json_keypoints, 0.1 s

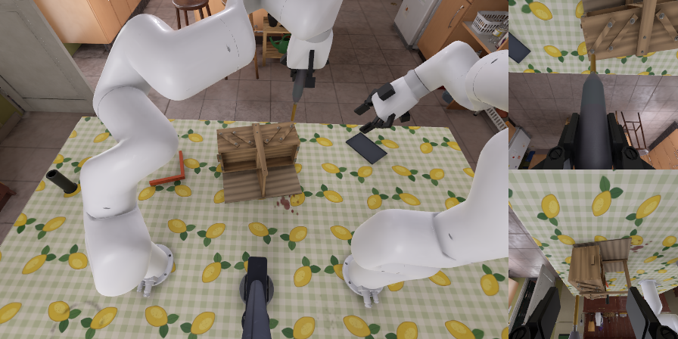R 480 -326 254, 0 57 -82, -100 -1 0, 75. L 526 -107 384, 32 1 -95, -3 100 0, 31. Camera -89 3 796, 55 2 -83, 4 -100 0
{"right": {"points": [480.9, -394.9, 352.2, 527.8, -326.0, 253.7, 433.0, -326.6, 253.7]}, "left": {"points": [487.5, -109.0, 497.9, 525.7, -81.8, 384.5, 527.2, -133.0, 384.3]}}

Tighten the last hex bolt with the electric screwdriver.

{"right": {"points": [480.8, -395.1, 352.1, 527.7, -326.0, 253.7, 432.9, -326.7, 253.7]}, "left": {"points": [487.6, -110.5, 499.8, 526.5, -98.6, 386.5, 527.0, -119.7, 386.4]}}
